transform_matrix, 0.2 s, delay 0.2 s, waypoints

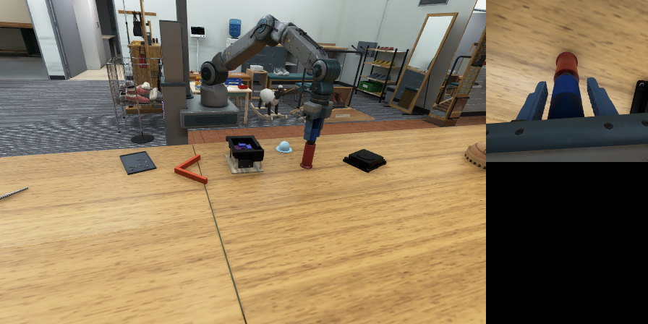R 302 -598 128, -1 1 -100, 93 38 0, 52. Base. Camera -208 -1335 458, 28 84 -47, 95 -29 6
matrix: -0.378 0.926 -0.009 0.302 0.926 0.378 0.010 -0.598 0.013 -0.004 -1.000 0.128; gripper: 0.052
base: 0.000 0.000 0.000

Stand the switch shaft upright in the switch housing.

matrix: -0.378 0.926 -0.001 0.302 0.926 0.378 0.003 -0.599 0.003 0.000 -1.000 0.156
base: 0.001 0.000 0.000
